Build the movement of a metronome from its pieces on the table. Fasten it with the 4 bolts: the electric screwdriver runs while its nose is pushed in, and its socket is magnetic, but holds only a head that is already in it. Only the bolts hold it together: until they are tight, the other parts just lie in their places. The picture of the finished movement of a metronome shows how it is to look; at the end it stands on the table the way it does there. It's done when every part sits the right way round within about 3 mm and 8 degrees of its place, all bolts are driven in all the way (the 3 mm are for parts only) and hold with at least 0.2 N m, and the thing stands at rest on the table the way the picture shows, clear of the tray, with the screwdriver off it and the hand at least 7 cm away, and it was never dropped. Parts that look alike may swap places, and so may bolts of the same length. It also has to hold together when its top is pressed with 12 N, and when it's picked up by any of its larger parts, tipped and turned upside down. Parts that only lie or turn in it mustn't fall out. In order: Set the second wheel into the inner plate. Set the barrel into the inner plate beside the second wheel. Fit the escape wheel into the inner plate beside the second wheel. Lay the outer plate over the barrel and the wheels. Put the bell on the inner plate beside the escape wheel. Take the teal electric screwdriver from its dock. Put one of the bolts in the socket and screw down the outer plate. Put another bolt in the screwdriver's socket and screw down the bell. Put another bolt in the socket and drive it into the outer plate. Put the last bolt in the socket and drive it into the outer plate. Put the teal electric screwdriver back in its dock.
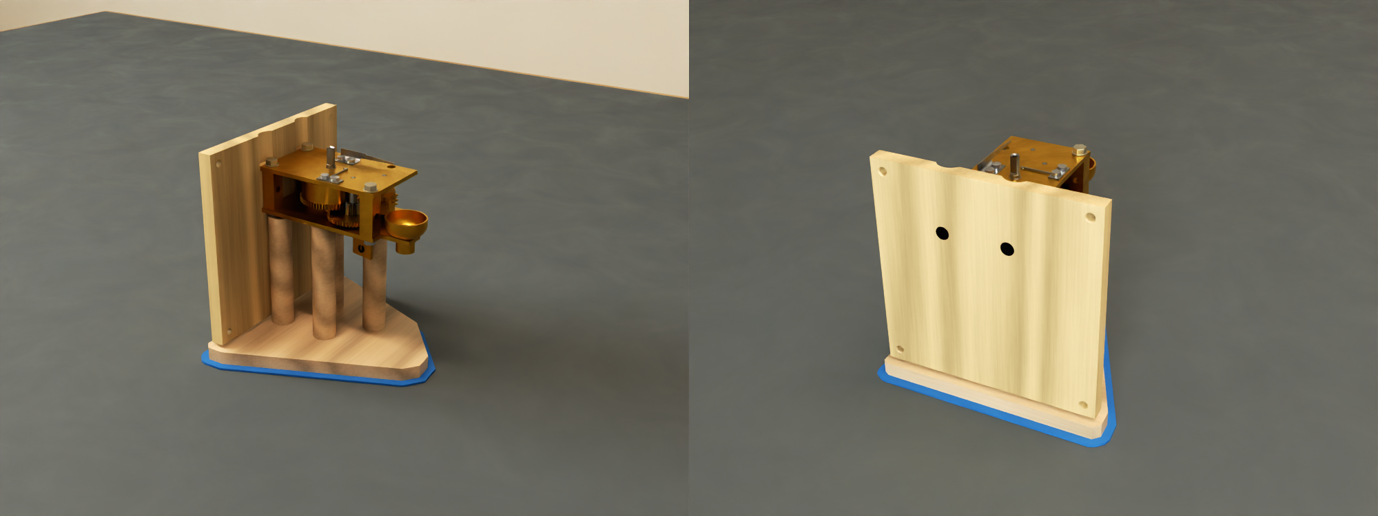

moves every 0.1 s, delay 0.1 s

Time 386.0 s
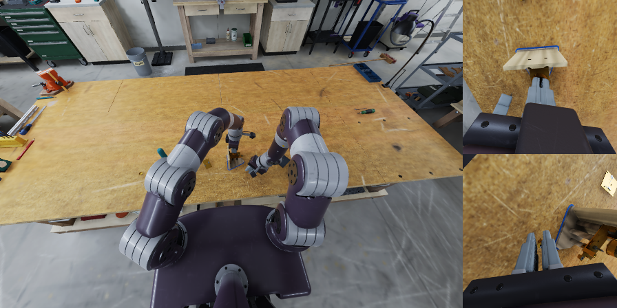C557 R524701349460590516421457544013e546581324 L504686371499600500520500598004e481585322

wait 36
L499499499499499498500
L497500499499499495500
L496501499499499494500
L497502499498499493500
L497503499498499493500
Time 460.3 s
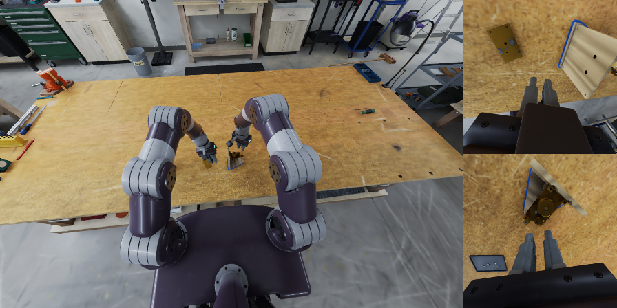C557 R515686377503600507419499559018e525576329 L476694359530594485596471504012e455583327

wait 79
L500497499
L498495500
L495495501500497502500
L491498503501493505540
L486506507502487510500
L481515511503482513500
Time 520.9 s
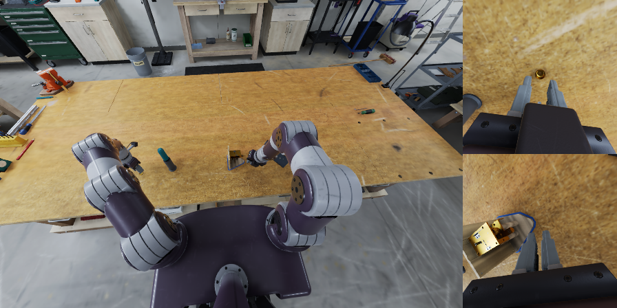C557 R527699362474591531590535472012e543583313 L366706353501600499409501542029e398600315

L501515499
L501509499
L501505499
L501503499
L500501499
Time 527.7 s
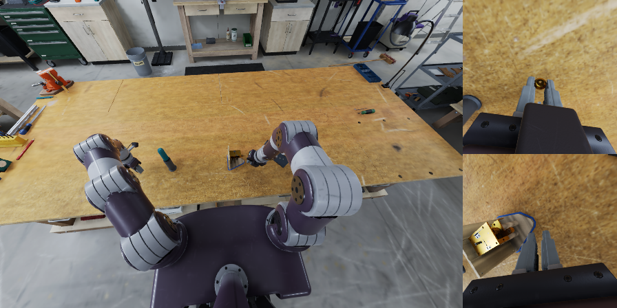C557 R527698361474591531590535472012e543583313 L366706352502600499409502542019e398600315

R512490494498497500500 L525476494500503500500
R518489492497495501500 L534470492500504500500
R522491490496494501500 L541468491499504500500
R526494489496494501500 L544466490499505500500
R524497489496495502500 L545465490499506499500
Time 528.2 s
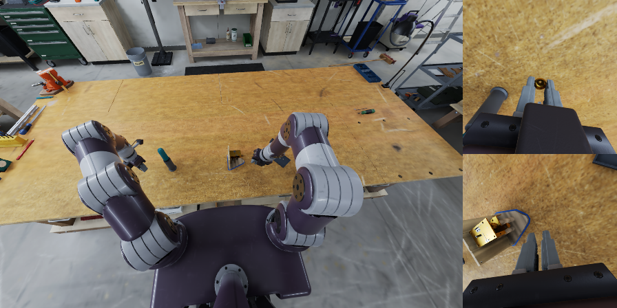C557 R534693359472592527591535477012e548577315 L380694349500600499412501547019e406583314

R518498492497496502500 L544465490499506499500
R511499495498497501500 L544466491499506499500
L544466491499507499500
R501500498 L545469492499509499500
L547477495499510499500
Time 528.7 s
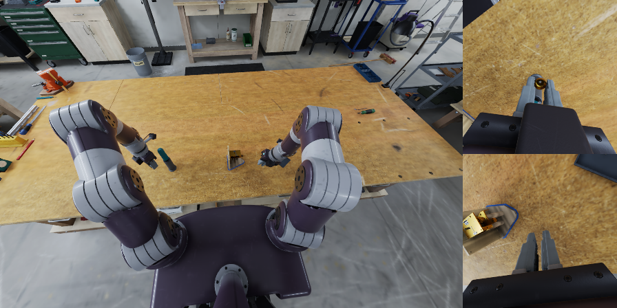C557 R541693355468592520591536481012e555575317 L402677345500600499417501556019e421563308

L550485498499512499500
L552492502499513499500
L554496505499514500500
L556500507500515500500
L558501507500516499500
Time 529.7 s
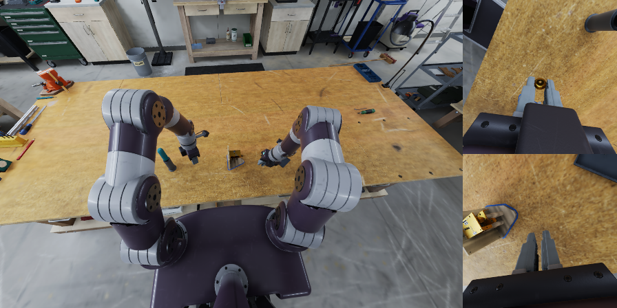C557 R541693355468593520591536481012e554575317 L456670348497600498454501589019e454556308

L550500507500514499500
L551501510500513499500
L551504513500511499500
L550508517500509499500
L549511520501509499500
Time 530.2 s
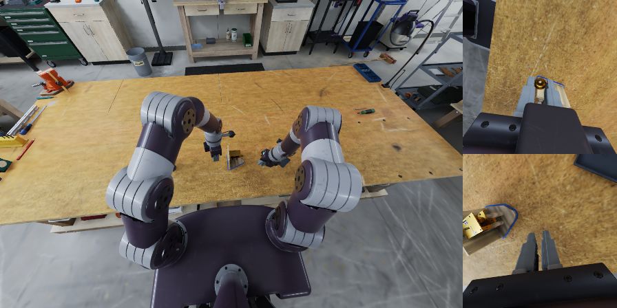C557 R541693355468593520591536481012e554575317 L482671352497600497475502597019e468561310

L548514520501508500500
L547514521501506500500
L546513522501506499500
L543513522501505499500
L537515520501504499500
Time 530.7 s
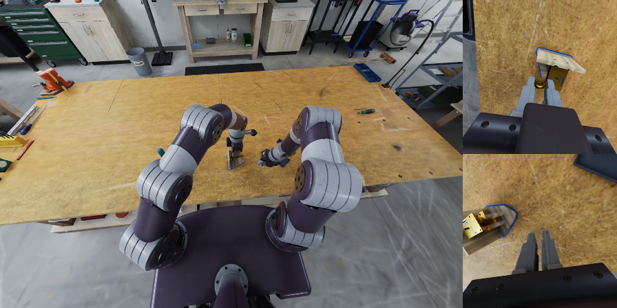C557 R541693355468593520591536481012e554575317 L507678362496600498488502599019e482576317

L529516515501503499500
L518518510501503499500
L509518505
L501516502
L497513501
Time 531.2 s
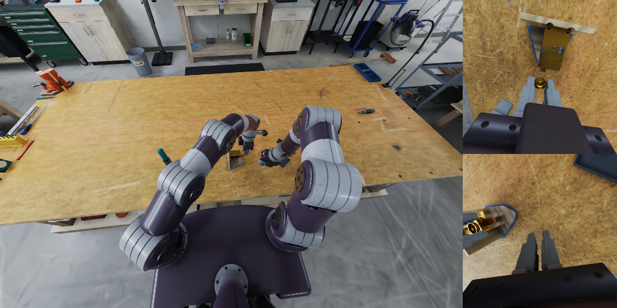C557 R541693355468592520591536481012e554575317 L520686369496600498494501600019e490592320

L496509501
L497505500
hold
hold
hold
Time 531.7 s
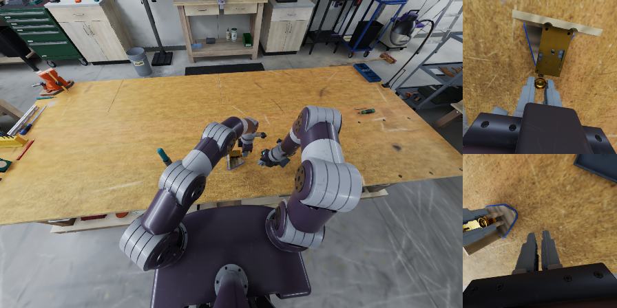C557 R541693355468592520591536481012e554575317 L519691370496600499494501600019e490595322

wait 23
L499500499
L498502499500499501500
L498504499
L498504498
L498504498
L498504499
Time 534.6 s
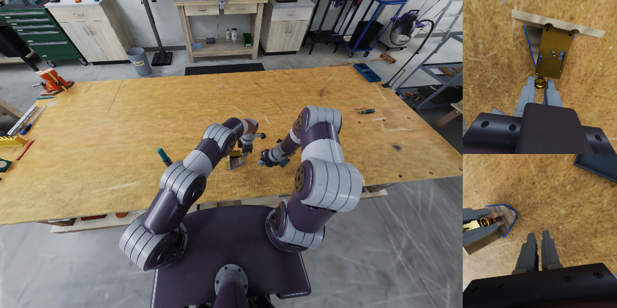C557 R541693355468592520591536481012e554575317 L518693370495600499493501600019e490597322

hold
L498501499
L497501499
L497501498
L497500499
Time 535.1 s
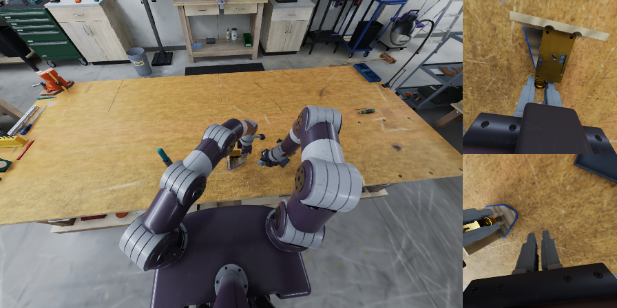C557 R541693355468592520591536481012e554575317 L518694370495600499493501600019e490598322

hold
L499500499
L499501499
L499501499
hold
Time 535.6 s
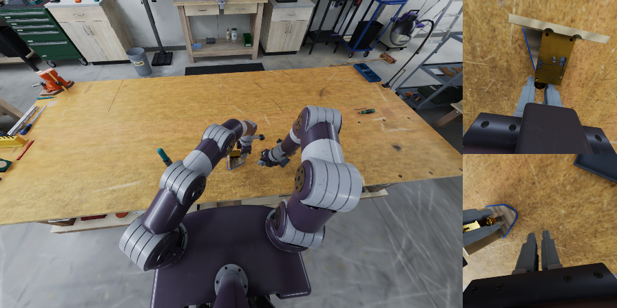C557 R541693355468592520591536481012e554575317 L517695370495600499493501600019e490598322

L499500499
L499500500
hold
L499499499
hold
hold
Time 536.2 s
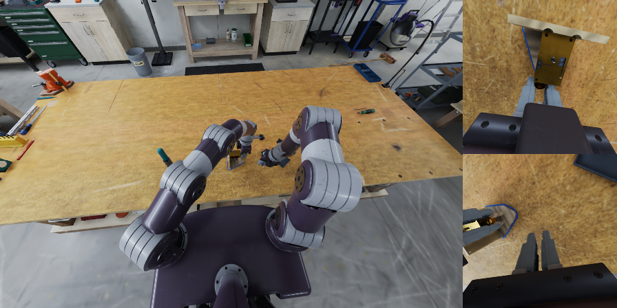C557 R541693355468592520591536481012e554575317 L517695370495600499493501600019e489598322

hold
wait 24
L499499499500500500515
L499499499500500500507
hold
L499499499500500500496
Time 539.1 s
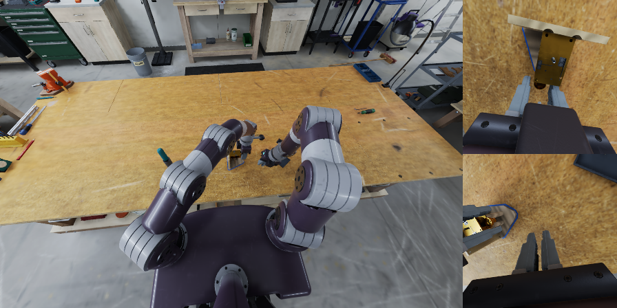C557 R541693355468592520591536481012e554575317 L517695370495600499493501600026e489598322

hold
L500498499
L501496499500500500497
L502493499
L503490499
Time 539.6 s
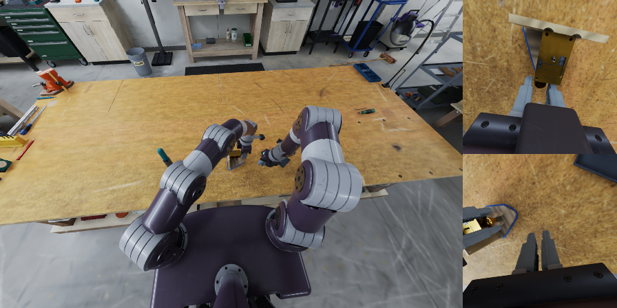C557 R541693355468592520591536481012e554575317 L517694370495600498493501600026e490598322

L503484498
L503478498
L501475499
L499476500
L498485500
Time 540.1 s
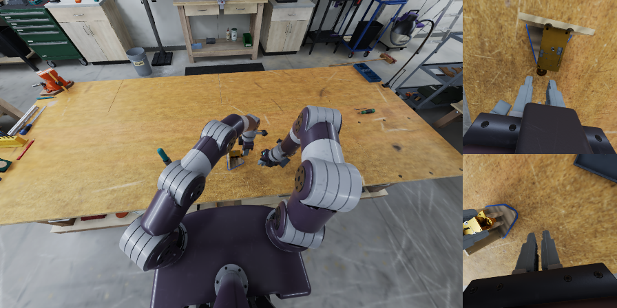C557 R541693355468592520591536481012e554575317 L519685370495600499493501600026e490592321

L498494499
hold
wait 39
R499498499 L500498499
R499493499 L500493499e501492501
R499485499 L499485499
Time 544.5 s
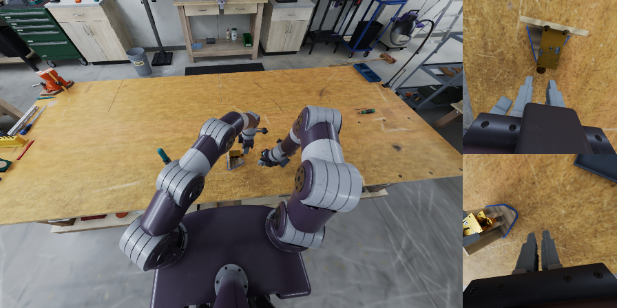C557 R541693355468592520591536481012e554575317 L519682370495600498493501600026e489590320

R500477499e500478501 L499476499e500477501
R499472498 L498472498e500473501
R499468499e500469502 L499467499e501469501
R499469499 L499470499e501471501
R499471499e501473502 L500472499e501473501
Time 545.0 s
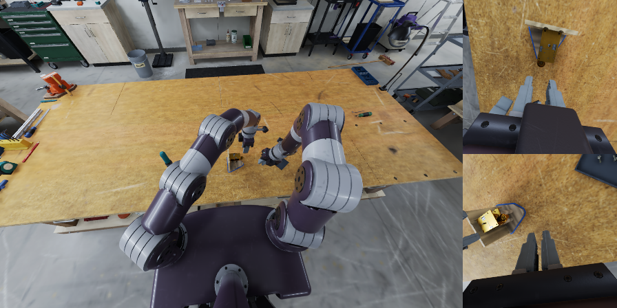C557 R541690355468592521591536481012e554572316 L519679370495600498493501600026e489586321

R499476499 L499477499e501478501
R499484499 L499483499
R499492499 L499491499
hold
hold
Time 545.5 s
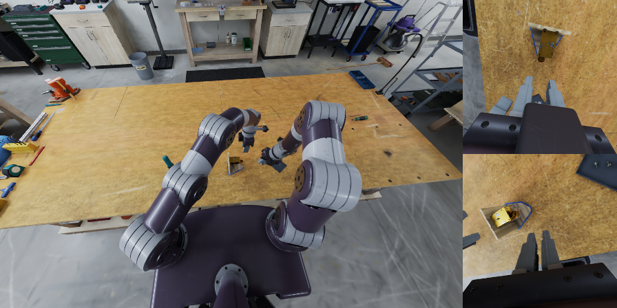C557 R541689355468593520591536481012e554571317 L519678370495600498493501600026e489586320

hold
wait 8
L498498499
L497496499500501500500
L493494498500503500500
L486491497500506500500
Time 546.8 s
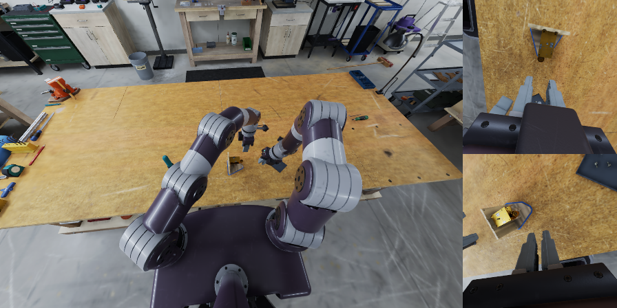C557 R541688355468592520591536481012e554571316 L518677370495600498494501600026e489585320

L476491496500509499526
L464491495499513499500
L455494495499517499500
L451497494499519499500
L448500493499519499500
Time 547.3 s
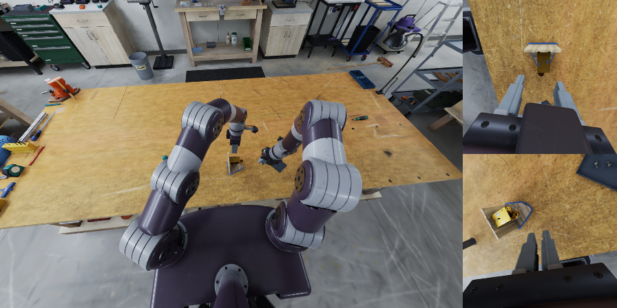C557 R541688355468592520591536481012e554571317 L502674369496600499516502599052e481575320

L447499492499518499500
L448498491499518500500
L447497491499518500500
L447497492500518500500
L446498493500517499500
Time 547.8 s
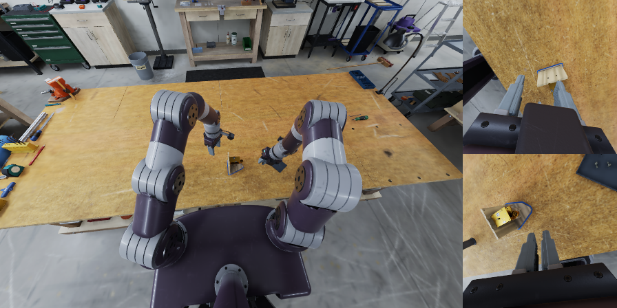C557 R541688355468592520591536481012e554571317 L475673365498600498548502588052e466566320

L446498494499516500500
L447497495499516500500
L447496494500516500500
R500499499 L448495495500516500500
L447495494500516500500
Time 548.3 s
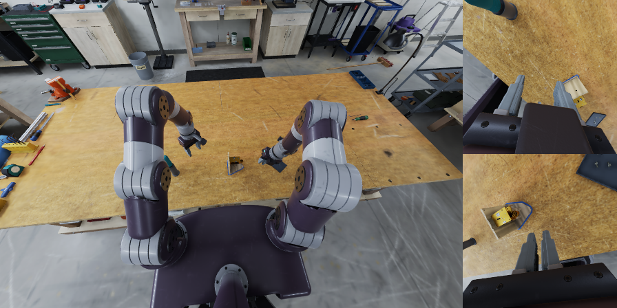C557 R541688355468592520591536481012e554571316 L448672363500600499571501570052e450562319

L447495493500516500500
L448496492500516500500
L449497495500516500500
L453499497501514501500
L460503498501512501500
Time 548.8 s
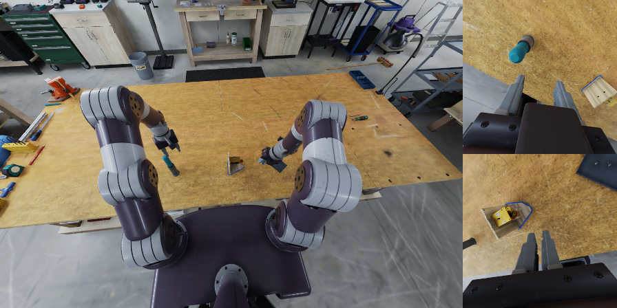C557 R541688355468592520591536481012e554571317 L422670361501600499588500547052e435561316

L469506497500510501500
L480508498500506501500
L489509498500503501500
L496507499
L499504499
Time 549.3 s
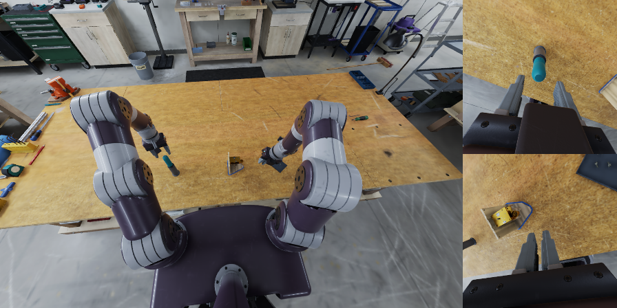C557 R541688355468593520591536481012e554571316 L410674360500600500594500535052e426564317

hold
hold
L500499499
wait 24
L500502499
L499508499
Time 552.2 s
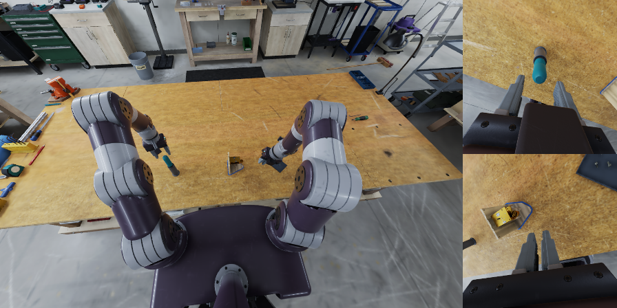C557 R541688355468593520591536481012e554571317 L410675360500600500594500535052e426565317

L498516499
L499524500
L500528500
L501528500
L501526499
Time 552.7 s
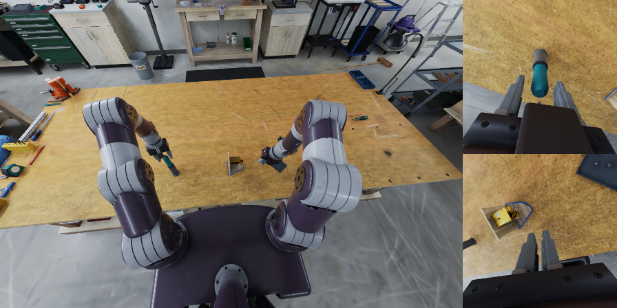C557 R541688355468593520591536481012e554571316 L409686360500600499594500535052e424572321

L501524498501500500500
L501519498
L501514498
L501508499
L501503500
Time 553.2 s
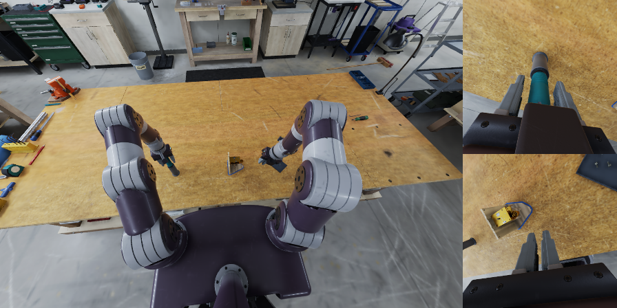C557 R541688355468593520591536481012e554571316 L410697360500600500594500535052e423580325

L500500500
hold
hold
L500498499500500500460
L500498499500500500460
L500499499500500500462
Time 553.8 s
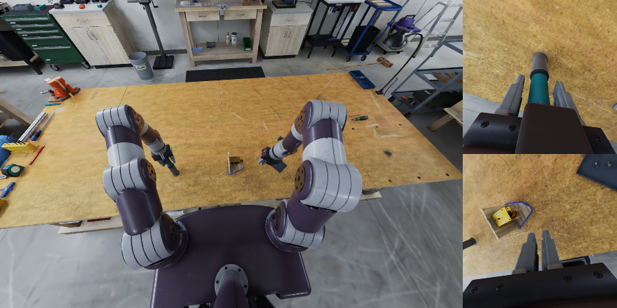C557 R541688355468593520591536481012e554571316 L410697360500600500594500535038e423581325

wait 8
L501498499
L501496500
L501490500
L501481499
L501471498
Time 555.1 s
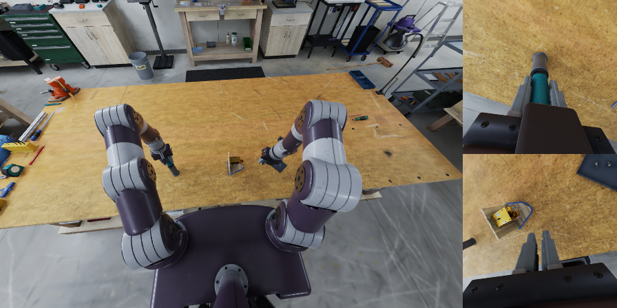C557 R541688355468593520591536481012e555571316 L410695360500600500594500535030e423580325

L500463499
L500458499
L499455499
L499454499
L499456499
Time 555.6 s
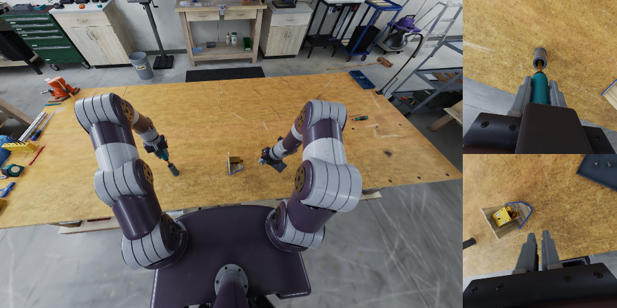C557 R541688355468593520591536481012e554571316 L410676360500600500594500535030e426567318

L500461498
L500469498
L500479499
L500488499
hold
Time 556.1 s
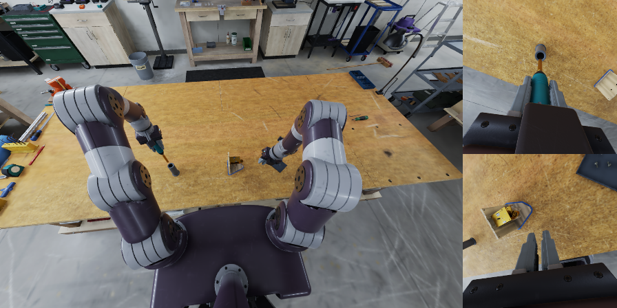C557 R541688355468593520591536481012e554571317 L410660360500600500594500535030e428557311

L501497499
hold
hold
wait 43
R501497499
R502494499
